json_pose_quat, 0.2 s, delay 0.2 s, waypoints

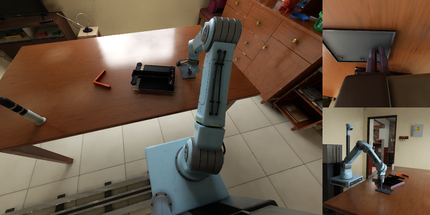R 611 -189 24, 0 0 -100, -99 -12 0, 6. Base. Camera 7 168 616, 52 -13 -84, -24 -97 0
{"arm": {"position": [0.611, -0.189, 0.024], "rotation": [0.001, 0.748, -0.664, 0.001], "gripper": 0.006}, "base": [0.000, 0.000, 0.000]}

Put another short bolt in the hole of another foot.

{"arm": {"position": [0.613, -0.191, 0.024], "rotation": [0.001, 0.566, -0.824, 0.000], "gripper": 0.004}}
